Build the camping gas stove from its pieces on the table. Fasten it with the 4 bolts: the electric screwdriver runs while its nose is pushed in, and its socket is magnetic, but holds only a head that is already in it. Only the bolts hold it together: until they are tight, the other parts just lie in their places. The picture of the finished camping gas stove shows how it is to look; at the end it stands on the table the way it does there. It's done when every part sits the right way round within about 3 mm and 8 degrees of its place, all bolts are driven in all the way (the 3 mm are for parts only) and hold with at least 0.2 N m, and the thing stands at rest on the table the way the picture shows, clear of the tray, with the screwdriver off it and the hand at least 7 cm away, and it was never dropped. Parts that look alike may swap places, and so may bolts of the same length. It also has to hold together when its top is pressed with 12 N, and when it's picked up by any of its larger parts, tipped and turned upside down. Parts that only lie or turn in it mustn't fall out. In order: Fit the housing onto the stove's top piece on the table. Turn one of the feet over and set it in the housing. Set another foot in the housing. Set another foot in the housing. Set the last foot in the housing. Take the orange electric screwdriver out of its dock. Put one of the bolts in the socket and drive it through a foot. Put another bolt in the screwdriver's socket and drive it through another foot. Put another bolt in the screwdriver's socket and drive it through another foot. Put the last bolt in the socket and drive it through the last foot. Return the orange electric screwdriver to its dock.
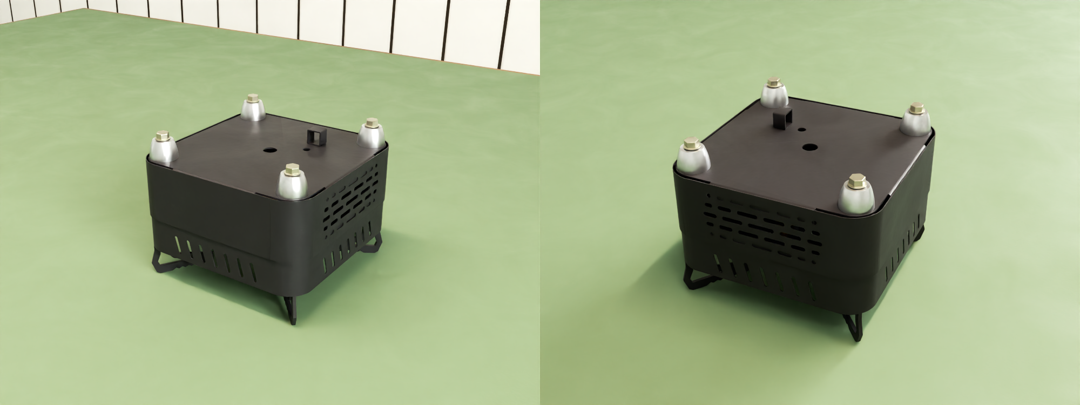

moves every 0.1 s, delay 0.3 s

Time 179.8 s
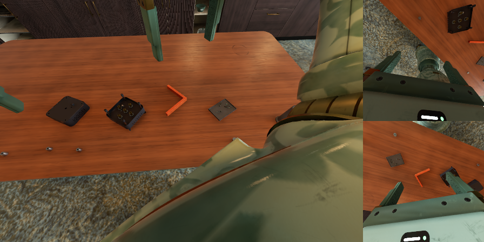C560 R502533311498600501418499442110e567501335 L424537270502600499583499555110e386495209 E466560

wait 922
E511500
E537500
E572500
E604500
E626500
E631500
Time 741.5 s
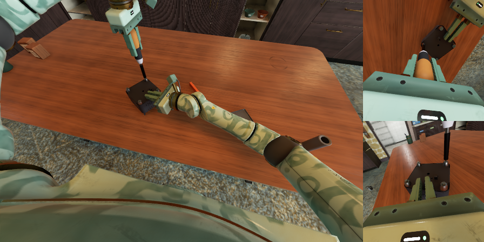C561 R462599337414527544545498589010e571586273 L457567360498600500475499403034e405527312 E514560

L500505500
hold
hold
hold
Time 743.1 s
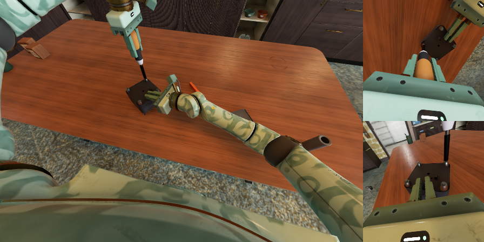C561 R462599337414527544545498589010e571586273 L457567360498600500475499403034e404527312 E514560

hold
hold
L500505500
L500506500
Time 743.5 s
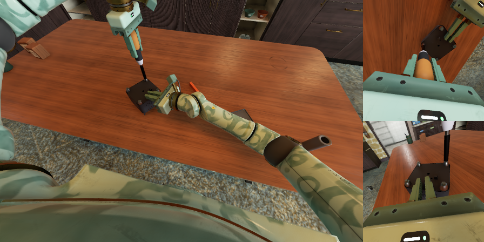C561 R462599337414527544545498589010e571586273 L457568360498600500475500403034e404527312 E514560

hold
hold
hold
hold
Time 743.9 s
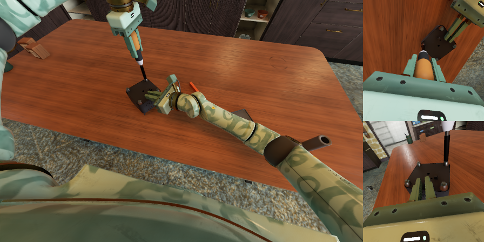C561 R462599337414527544545498589010e571586273 L457568360498600500475500403034e404528312 E514560

hold
hold
L500505500
L500506500
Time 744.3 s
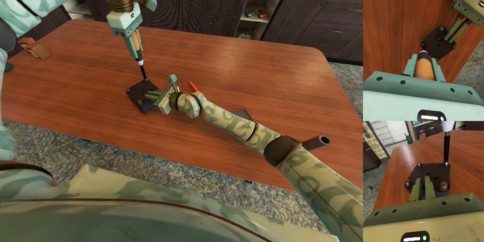C561 R462599337414527544545498589010e571586273 L457568360498600500475500403034e404528312 E514560

hold
hold
hold
hold
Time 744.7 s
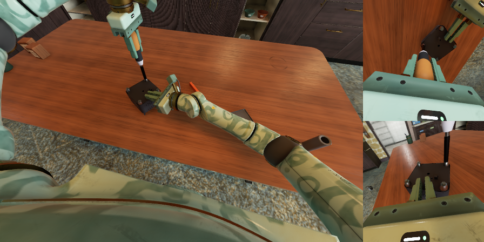C561 R462599337414527544545498589010e571586273 L457568360498600500475500403034e404528312 E514560

hold
L500506500
hold
hold
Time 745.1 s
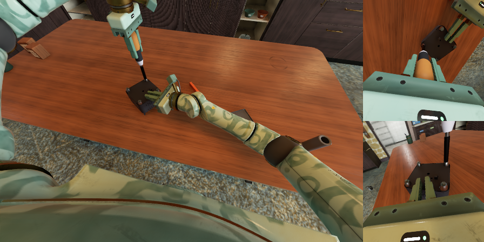C561 R462599337414527544545498589010e571586273 L457568360498600500476500403034e404528312 E514560

hold
hold
hold
hold
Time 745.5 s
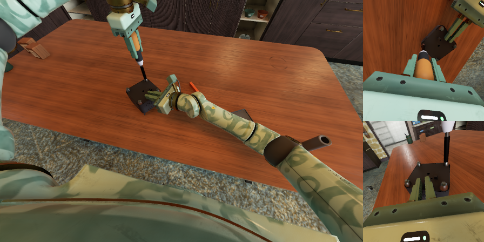C561 R462599337414527544545498589010e571586273 L457568360498600500475500403034e404528312 E514560

hold
hold
hold
hold
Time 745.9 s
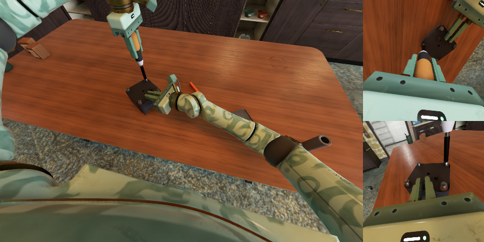C561 R462599337414527544545498589010e571586273 L457568360498600500475500403034e404528312 E514560

hold
hold
hold
hold
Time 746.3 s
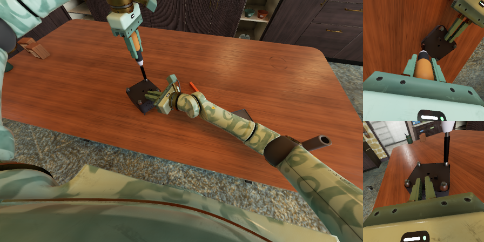C561 R462599337414527544545498589010e571586273 L457568360498600500475500403034e404528312 E514560

hold
hold
hold
hold
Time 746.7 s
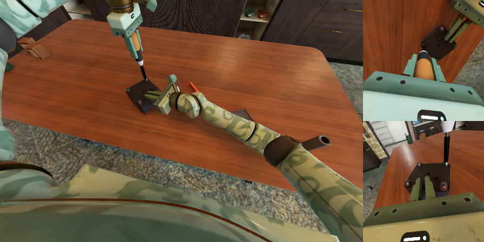C561 R462599337414527544545498589010e571586273 L457568360498600500475500403034e404528312 E514560

hold
hold
hold
hold
